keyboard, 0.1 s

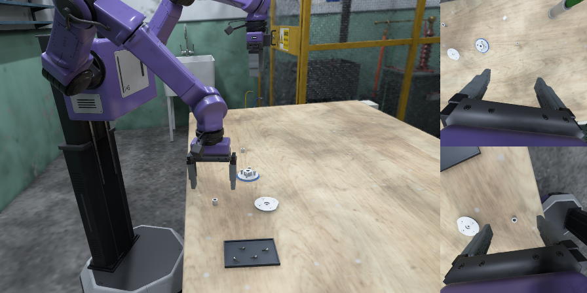R -38 396 701, 0 100 0, -99 0 12, 94. L 113 161 1033, 0 100 1, 24 -1 97, 94. Camera 469, -2 38 92, 100 5 0

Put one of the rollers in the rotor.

R> f3 x19
